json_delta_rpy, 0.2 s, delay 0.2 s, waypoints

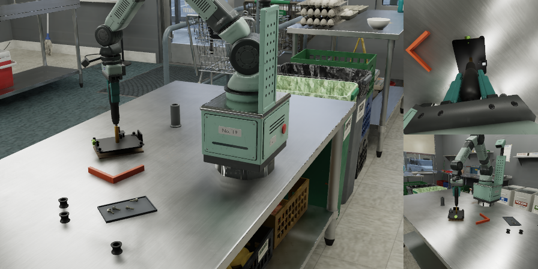R 481 57 201, 0 0 -100, 78 -62 0, 35. Camera -629 1469 713, 44 -83 -35, -88 -47 -2

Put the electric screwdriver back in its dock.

{"arm": {"position": {"x": 0.0, "y": 0.0, "z": 36.0}, "rotation": {"roll": -0.1, "pitch": 0.5, "yaw": 0.5}, "grip": 0.00}}
